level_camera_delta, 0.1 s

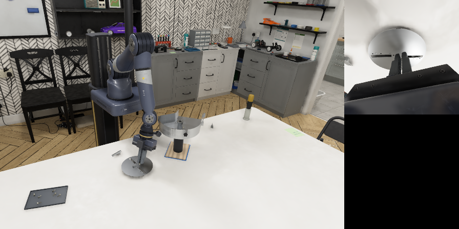R -116 740 905, -17 94 -29, 88 1 -47, 6. Base. Camera 776, 2 46 89, 100 -5 0

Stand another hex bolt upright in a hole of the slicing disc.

R501504500500500500494 B500500500
